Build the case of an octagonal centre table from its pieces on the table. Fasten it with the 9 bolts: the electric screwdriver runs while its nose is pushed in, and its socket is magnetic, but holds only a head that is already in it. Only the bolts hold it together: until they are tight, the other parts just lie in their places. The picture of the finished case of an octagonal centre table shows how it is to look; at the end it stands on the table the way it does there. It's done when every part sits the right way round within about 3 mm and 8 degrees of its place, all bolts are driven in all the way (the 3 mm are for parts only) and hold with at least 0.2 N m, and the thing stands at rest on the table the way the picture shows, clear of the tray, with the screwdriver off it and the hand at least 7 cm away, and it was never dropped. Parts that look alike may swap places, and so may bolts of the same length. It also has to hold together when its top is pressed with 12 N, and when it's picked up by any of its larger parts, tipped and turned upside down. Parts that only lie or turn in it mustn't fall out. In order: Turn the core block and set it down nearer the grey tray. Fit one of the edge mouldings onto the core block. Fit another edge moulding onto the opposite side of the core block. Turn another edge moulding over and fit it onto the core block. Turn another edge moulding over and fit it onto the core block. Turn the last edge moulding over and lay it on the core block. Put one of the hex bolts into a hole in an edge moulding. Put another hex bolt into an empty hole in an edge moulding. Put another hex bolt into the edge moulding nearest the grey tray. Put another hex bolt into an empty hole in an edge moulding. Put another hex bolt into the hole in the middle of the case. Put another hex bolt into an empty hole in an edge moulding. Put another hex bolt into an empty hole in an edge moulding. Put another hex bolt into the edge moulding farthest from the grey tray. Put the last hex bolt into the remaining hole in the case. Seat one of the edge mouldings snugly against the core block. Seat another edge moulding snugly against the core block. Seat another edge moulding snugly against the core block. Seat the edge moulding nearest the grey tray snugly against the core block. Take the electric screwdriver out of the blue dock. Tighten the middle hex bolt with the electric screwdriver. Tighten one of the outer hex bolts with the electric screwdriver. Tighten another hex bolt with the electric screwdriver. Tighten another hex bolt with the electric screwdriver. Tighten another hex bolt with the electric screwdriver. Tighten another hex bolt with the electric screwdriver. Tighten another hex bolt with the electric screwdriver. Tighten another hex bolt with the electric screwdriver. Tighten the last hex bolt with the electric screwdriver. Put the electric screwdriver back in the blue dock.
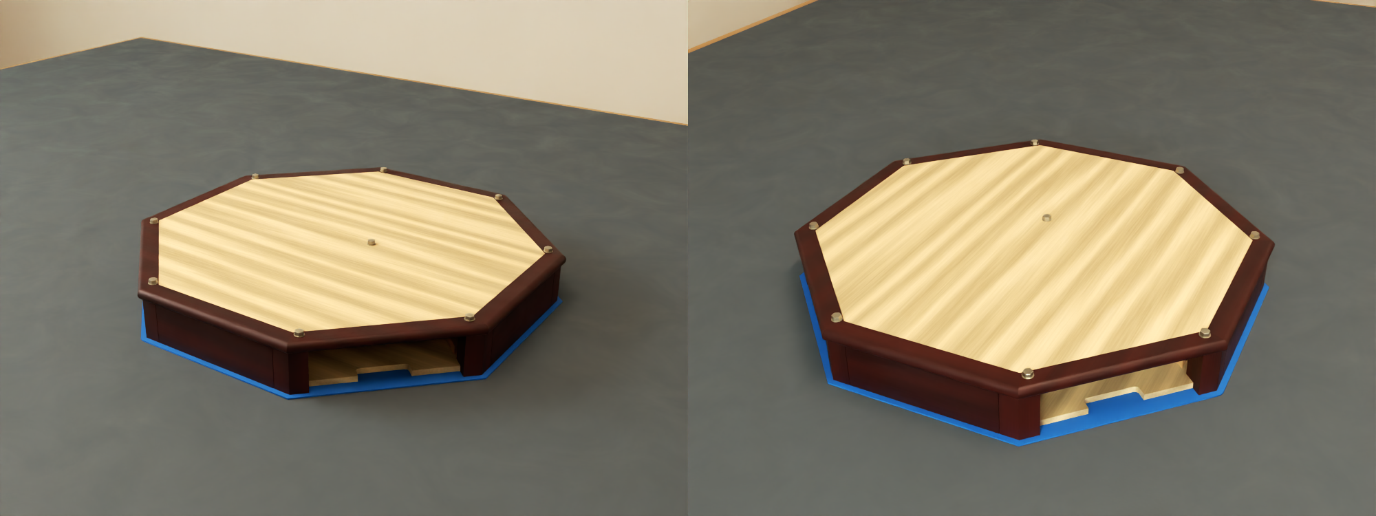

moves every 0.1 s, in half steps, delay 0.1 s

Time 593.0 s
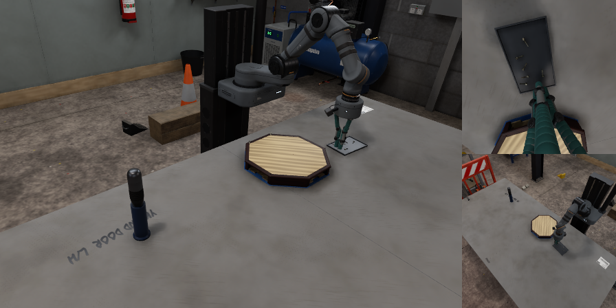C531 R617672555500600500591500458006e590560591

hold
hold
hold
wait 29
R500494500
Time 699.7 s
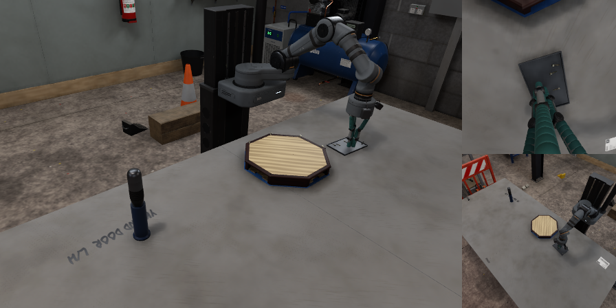C531 R632674561499600500412499547005e600571602

R551500534500492500500
R542502529500492498500
R525506518
R511508507
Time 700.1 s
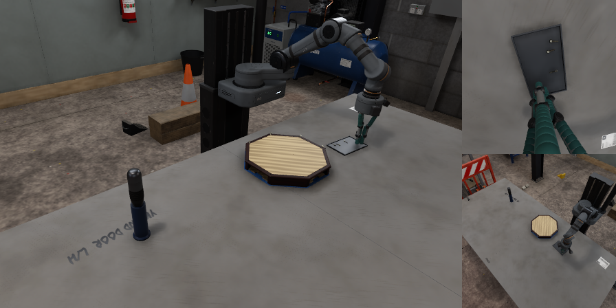C531 R642674568499600500409500542005e605573606

R504508504
R502510502
R502512502
R502514502500500502514
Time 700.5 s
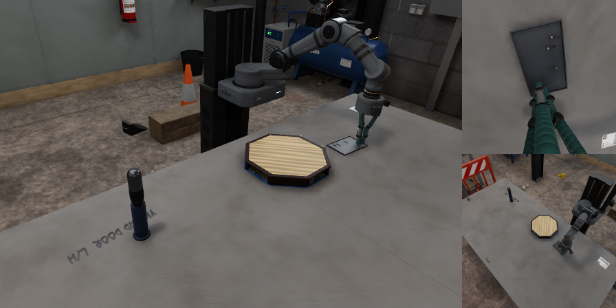C531 R642674569500600500409501542005e606573606

hold
R502514504
R500514504502498502496
hold
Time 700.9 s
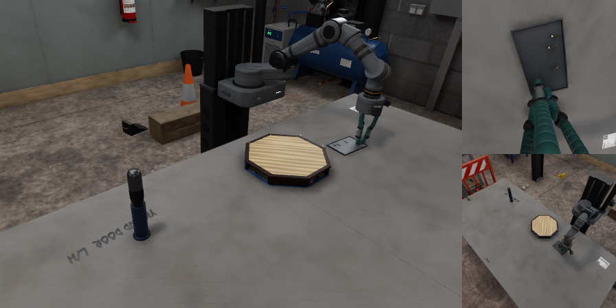C531 R643675569501600499409501542018e606573607

R498512502
R500510502
R502508502
hold
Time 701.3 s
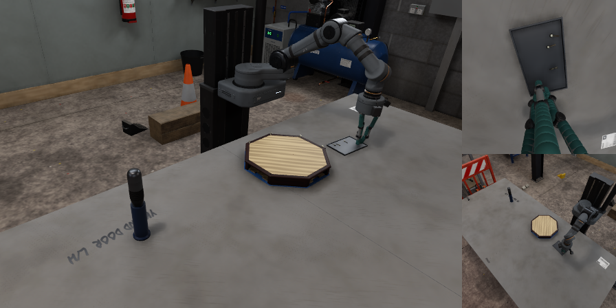C531 R643675569500600500409500542010e607573606

R504508502
R504508504
hold
hold
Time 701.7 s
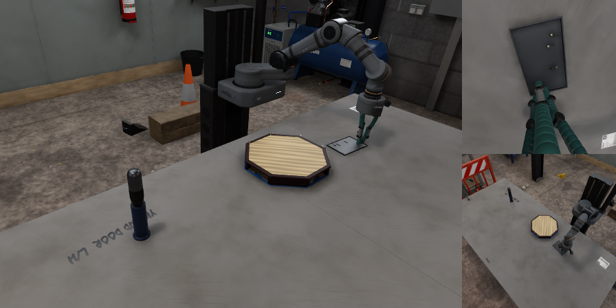C531 R643675569500600500409500542009e607573607

hold
hold
hold
hold
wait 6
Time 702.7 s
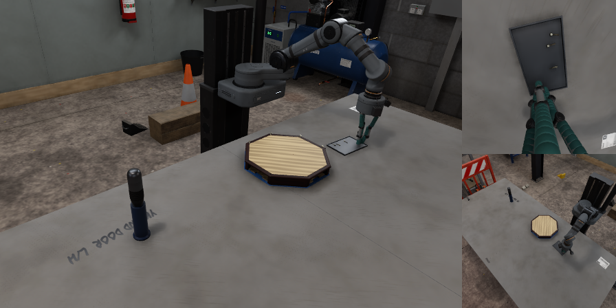C531 R643675569500600500409500542009e607573607

hold
R500510502
R498510500
hold
R498510500500500502495
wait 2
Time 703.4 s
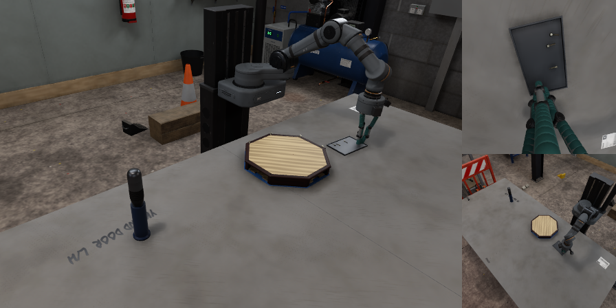C531 R643675569500600500409500542009e607573607

R500510500502500500490
hold
R502502500500500500500
hold
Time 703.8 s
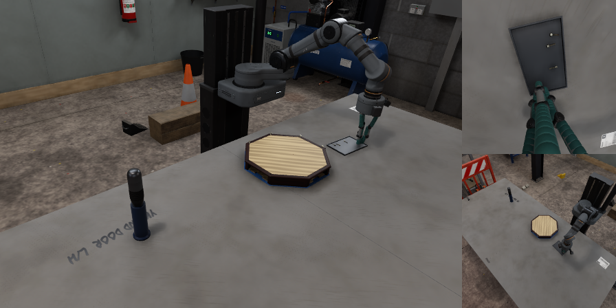C531 R643675569500600500409500542007e607573606

hold
hold
hold
hold
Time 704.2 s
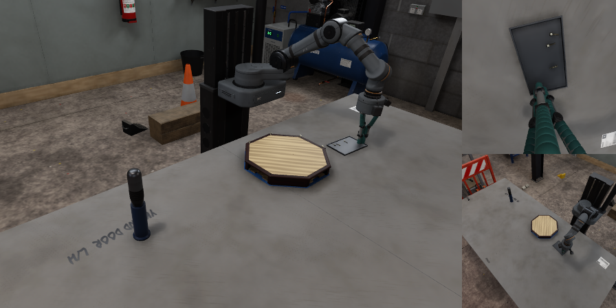C531 R643674569500600500409500542002e607573607

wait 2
R498512500500500502500
R498516500
R496518500
hold
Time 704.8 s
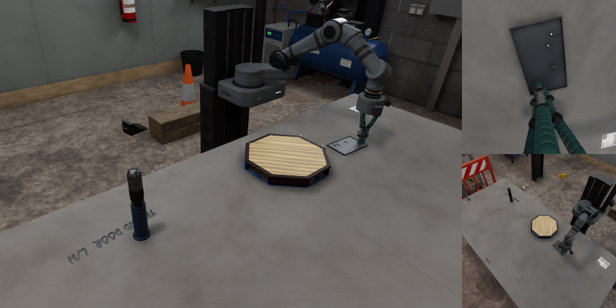C531 R643675569500600500409500542002e607573607

hold
R498518500500500504514
hold
hold
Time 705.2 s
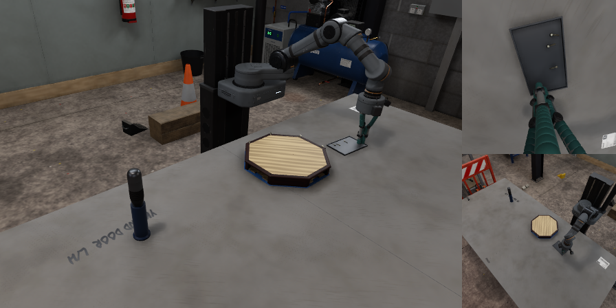C531 R643675569500600499409500542002e607573607

R496516500
R496512498502500502490
R496512498500500502488
hold
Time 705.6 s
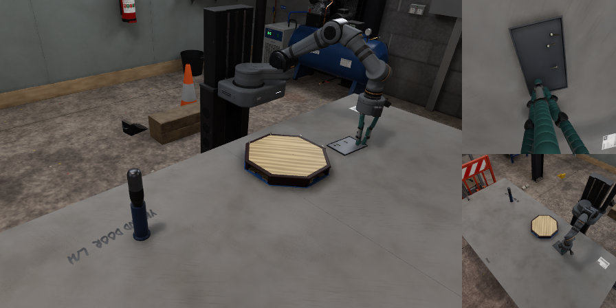C531 R643675569499600500409499542018e607574606

R498512498
R500512498
R502512500
hold
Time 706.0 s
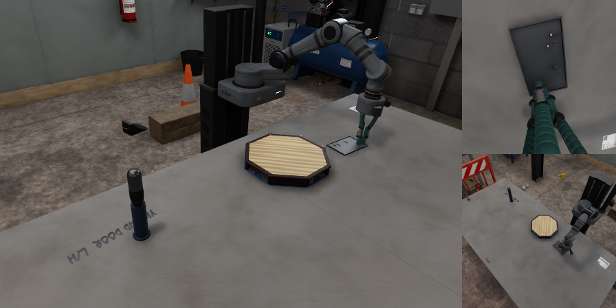C531 R643675570499600500409499542008e607574607

hold
R502510502
hold
hold
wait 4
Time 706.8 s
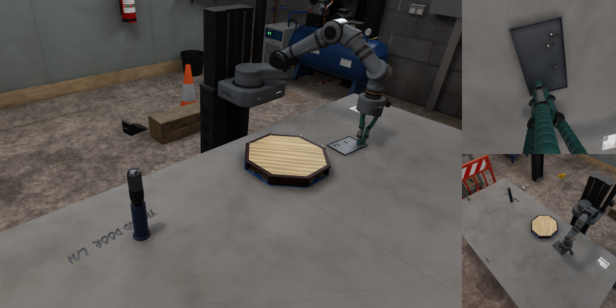C531 R643675569499600499409499542008e607574607

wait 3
R502510502502500500500
hold
hold
R502508502
hold
R502506502
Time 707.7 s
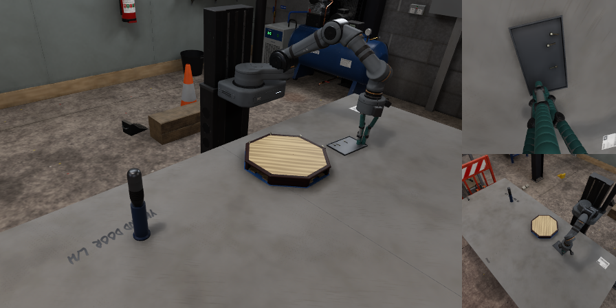C531 R644675569499600500409499542008e607574607

R502504502
R502502502
hold
R502500504
R502498504
R504498504
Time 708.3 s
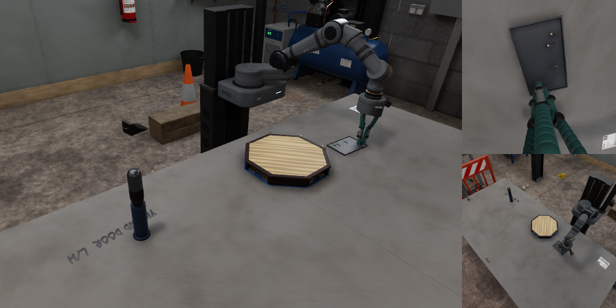C531 R644675570499600500409499542008e607574607

R504498504
R504498504
R500500500
hold
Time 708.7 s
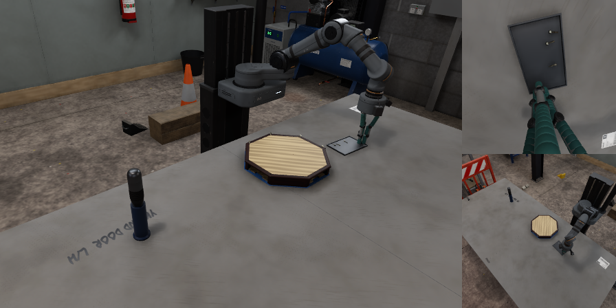C531 R644675570499600500409499542007e608574607

hold
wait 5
R500498502
R502494502
R502496502
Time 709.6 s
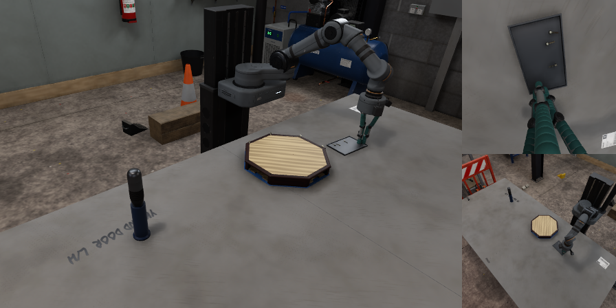C531 R644675570499600500409499542007e607573607

R502498502500500498500
R500502502
hold
hold
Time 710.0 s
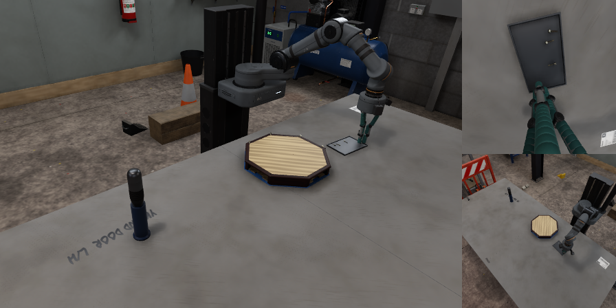C531 R644674571500600500409500542007e607573607

R500500498500500500503
R500500500500500500503
R500500500
R500500500500500500497
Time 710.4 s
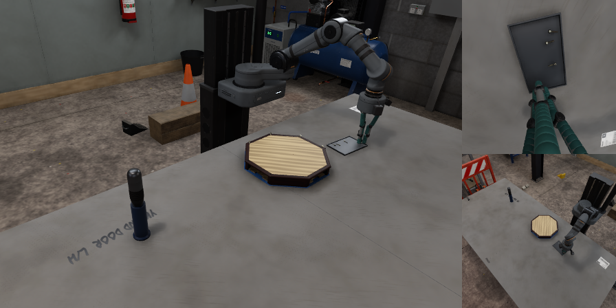C531 R644674570500600500409500542009e607573607

hold
hold
hold
hold
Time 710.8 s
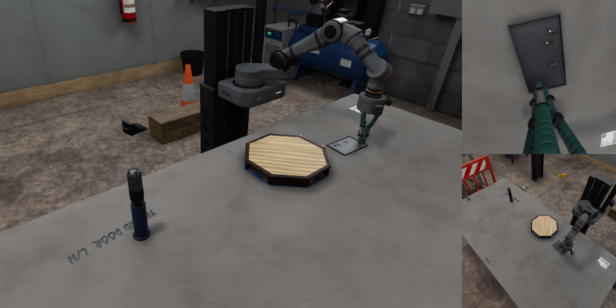C531 R644674570500600500409500542005e607573607

hold
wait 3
R500496500
R500492500
R500488500
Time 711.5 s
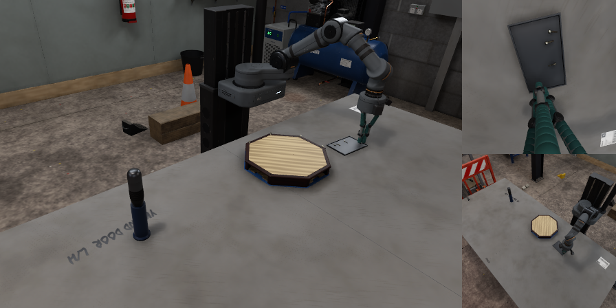C531 R644674570500600500409500542005e607573607

R500488500
R500490500
R500494500
hold
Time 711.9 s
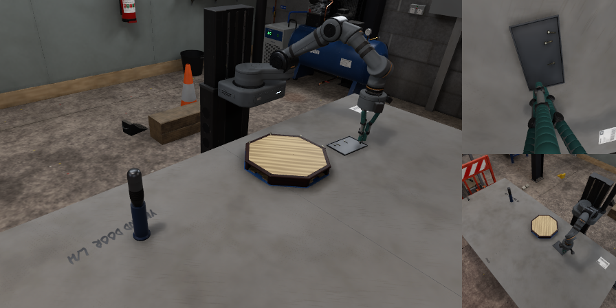C531 R644671570500600500409500542005e606572608

hold
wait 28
R500498500
R498482500
R496462498
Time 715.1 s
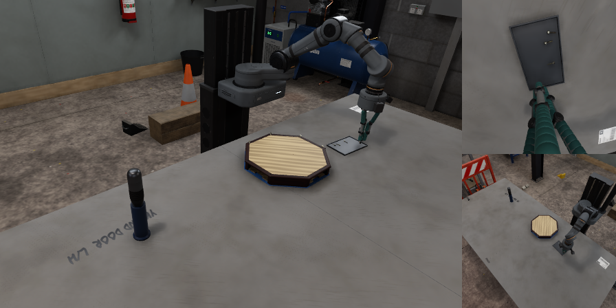C531 R644671570500600500409500542005e606571608

R487452493
R477454488
R461462483
R444470476
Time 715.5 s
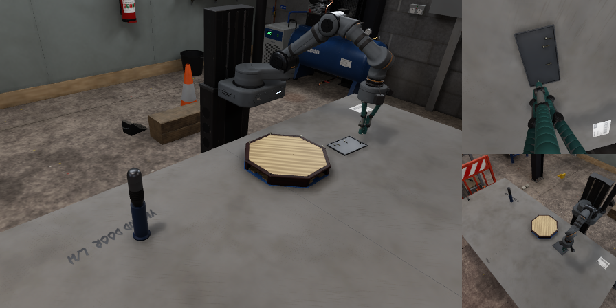C531 R642662569500600500409500542005e603567609

R427484467
R415496460
R409500459
R409500459
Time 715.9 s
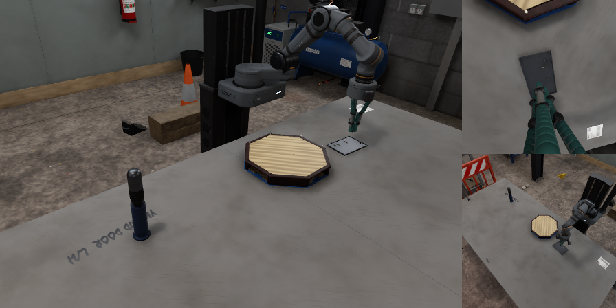C531 R627658562500600500409500542005e594561607

R409500461
R409500459
R411500458
R411500456
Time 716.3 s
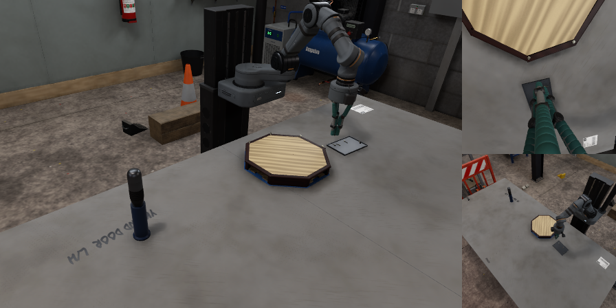C531 R607658553501600500409501542005e584558602

R411500458
R411500458
R411500458e462506473
R409500459
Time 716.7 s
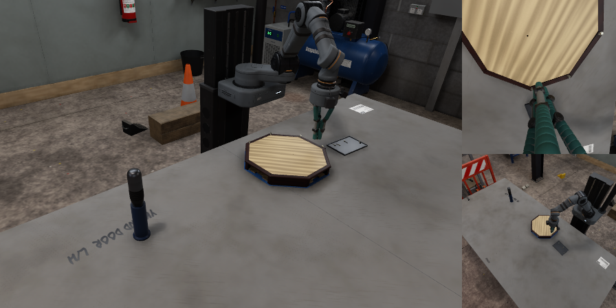C531 R587658544500600500409500542005e575557596

R409500461
R409500459
R411500458
R411502458498500502500
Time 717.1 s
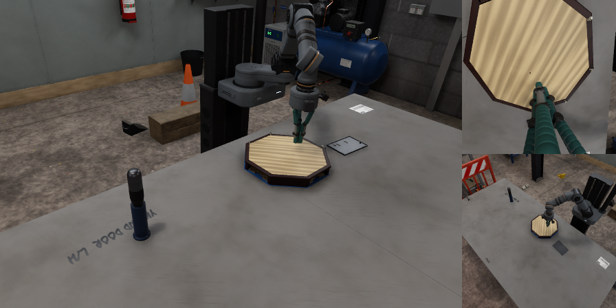C531 R567658535500600500409500542005e565559589

R411502458
R409502459
R409500457
R409500459
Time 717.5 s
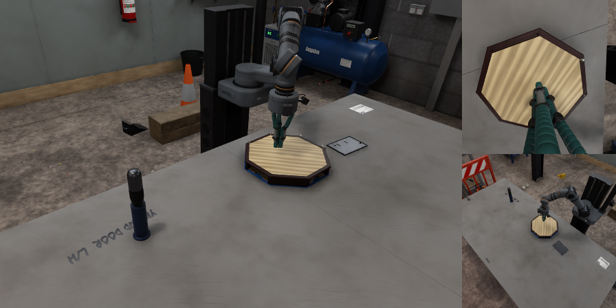C531 R547658526500600500409500542005e555561580

R411498458
R413498460
R432508469
R454518479
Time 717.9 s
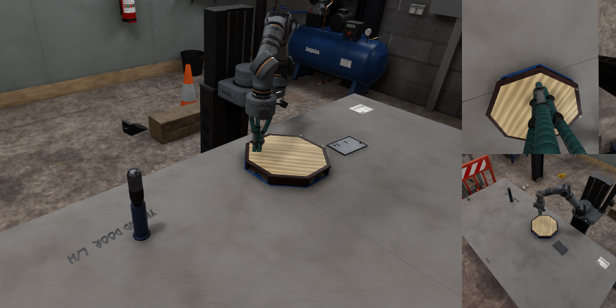C531 R527658517500600500409500542005e543564571

R479524487
R492528495
R498520498
hold
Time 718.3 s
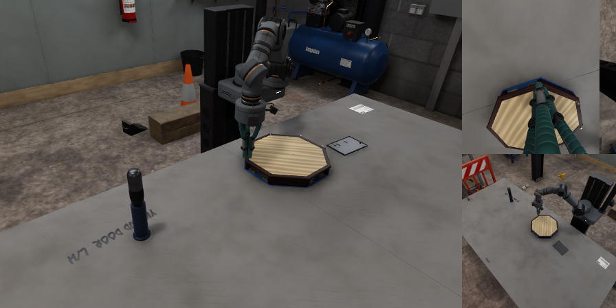C531 R521663514500600500409500542005e538567566

hold
hold
hold
hold
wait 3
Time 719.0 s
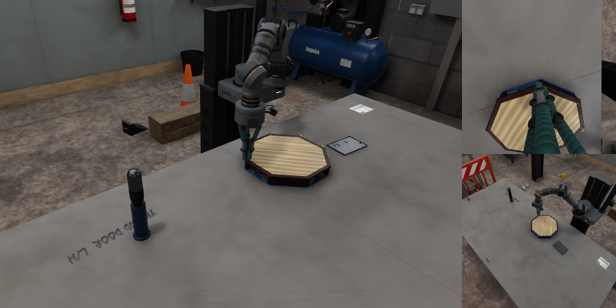C531 R521664514500600500409500542005e539568566

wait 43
R500502502
R502502502
R504502502
R504504502
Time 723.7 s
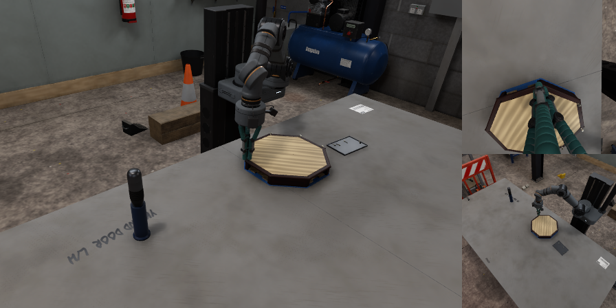C531 R521664514500600500409500542005e539568566

hold
R500502500
R500504500
R500504500
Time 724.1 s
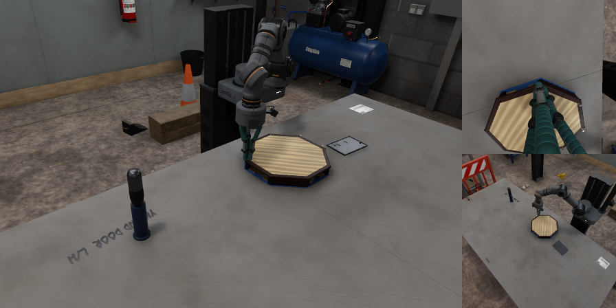C531 R522665515500600500409500542005e539568567

R500504500
R500504500
hold
hold
hold
